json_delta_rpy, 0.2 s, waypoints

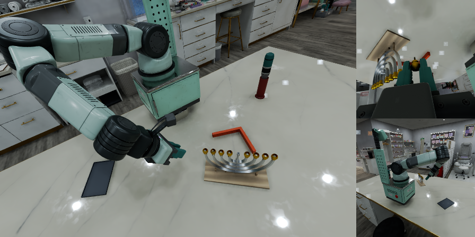R 349 -151 907, -7 58 -81, -99 -12 0, 17. Camera 637 -253 1330, -67 29 -68, 51 84 -15

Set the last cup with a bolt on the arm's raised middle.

{"arm": {"position": {"x": 23.9, "y": 34.8, "z": 26.2}, "rotation": {"roll": 0.5, "pitch": -0.1, "yaw": -13.5}, "grip": 0.15}}
